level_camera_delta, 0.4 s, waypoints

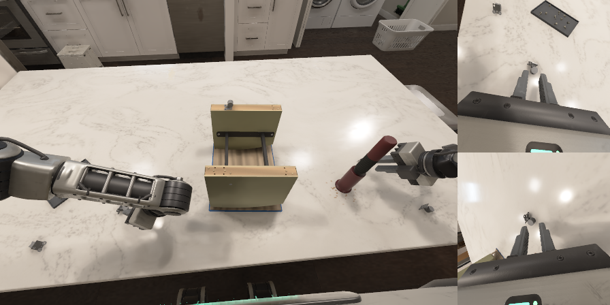R 464 501 333, -26 81 53, 62 56 -55, 22. L -265 509 198, -75 65 15, 20 0 98, 22. Base. Head -4 53. Camera 1306, 0 80 60, 100 0 0

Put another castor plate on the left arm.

R502500495528463479500 L500500500 B500500500 E500500
